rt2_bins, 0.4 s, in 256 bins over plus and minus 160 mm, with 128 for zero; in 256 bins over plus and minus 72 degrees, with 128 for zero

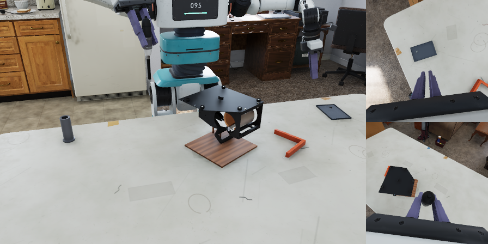R 502 -252 408, 48 27 -83, 47 -88 -1, 30. L 359 489 186, 6 23 -97, 96 -28 -1, 11. Base. Camera 1528 -378 659, -86 20 -47, 23 97 0

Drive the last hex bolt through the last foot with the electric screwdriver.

0 114 75 108 128 128 141 253 125 145 112 131 127 186 233 128 128 128
